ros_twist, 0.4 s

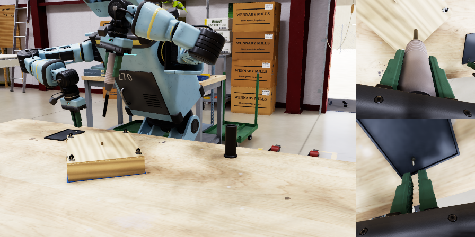R 321 -137 796, -17 0 -98, 2 -100 0, 10. L 421 209 1052, 11 -18 -98, -2 -98 18, 33. Base. Camera 1254 1145 1168, -77 -60 -22, -61 79 -1

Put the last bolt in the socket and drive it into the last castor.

right_twist: {linear: {x: 0.000, y: 0.000, z: 0.000}, angular: {x: 0.00, y: 0.00, z: 0.00}}
right_gripper: {position: 0.010}
left_twist: {linear: {x: -0.073, y: -0.206, z: 0.010}, angular: {x: -0.16, y: -0.09, z: 0.00}}
left_gripper: {position: 0.001}
cmd_vel: {linear: {x: 0.000, y: 0.000}, angular: {z: 0.000}}
